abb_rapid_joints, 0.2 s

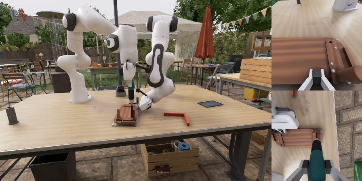R joints 30 24 8 102 -3 54 -37, 578 36 232, 0 1 -100, 97 -23 0, 31. L joints 11 28 9 142 88 54 13, 394 94 34, -21 -83 -52, -97 24 -1, 0. Camera 1301 -38 380, -96 13 -25, 14 99 -3
T_ROB_R: MoveAbsJ [30.0,23.5,8.2,101.8,-3.3,54.3,-37.5], vmax, fine, tool0;
T_ROB_R: g_MoveTo 31.3;
T_ROB_L: MoveAbsJ [11.3,27.5,9.5,141.8,87.9,53.9,12.9], vmax, fine, tool0;
T_ROB_L: g_MoveTo 0.0;

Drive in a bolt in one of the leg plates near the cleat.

T_ROB_R: MoveAbsJ [31.1,23.5,7.0,101.5,-2.8,54.5,-29.2], vmax, fine, tool0;
T_ROB_R: g_MoveTo 21.6;
T_ROB_L: MoveAbsJ [11.4,28.4,9.5,141.5,88.2,53.4,12.5], vmax, fine, tool0;
T_ROB_L: g_MoveTo 0.1;
